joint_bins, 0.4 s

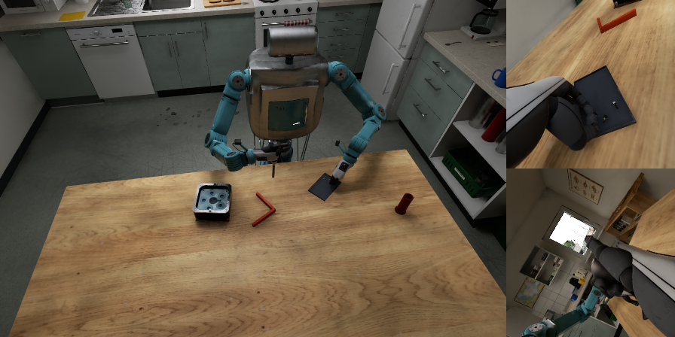R joints 40 28 -18 97 128 -69 39, 449 -88 1094, -63 73 28, 74 67 -9, 0, tips 67 95 79, 21 31 70, 5 32 60. L joints 31 45 -37 112 56 -64 8, 446 176 772, -17 -11 -98, -79 60 7, 0, tips 18 -41 106, 19 -53 108, 7 -45 63. Torso joints 251. Base. Camera 1314 -293 1902, -66 6 -75, 12 99 -3

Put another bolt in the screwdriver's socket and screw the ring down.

128 128 128 128 128 128 128 0 128 128 128 128 128 128 128 128 128 134 131 132 138 133 118 135 0 128 128 128 128 128 128 128 128 128 128 128 128 128
